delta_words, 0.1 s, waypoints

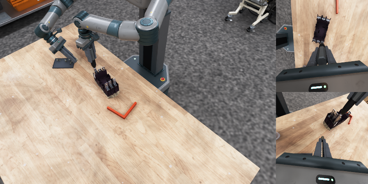R -422 979 972, 63 74 -24, -12 -21 -97, 5. L -273 864 876, 1 100 -1, -51 -1 -86, 29. Base. Camera 1083, 0 81 59, 100 0 0

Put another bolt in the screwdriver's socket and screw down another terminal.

R right 87 up 29 near 38 tipaway 2 cw 10 tipright 27 close 5 L left 1 down 6 tipaway 1 close 29 B500499500
